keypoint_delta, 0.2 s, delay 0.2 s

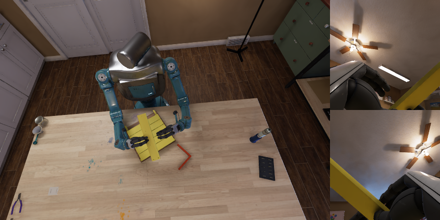R -157 833 246, 96 -16 24, 1 -81 -58, 5, tips 16 35 124, 22 56 125, 4 56 125. L -84 834 269, -94 1 -34, -18 82 53, 36, tips 15 -21 124, 21 -73 126, 4 -72 125. Base. Camera 1157, -5 89 45, 100 6 0

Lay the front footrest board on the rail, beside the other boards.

R494493501501510498502517507t502517494i499489495m501495498 L558516527514545492504540481t500501500i500500500m500499500
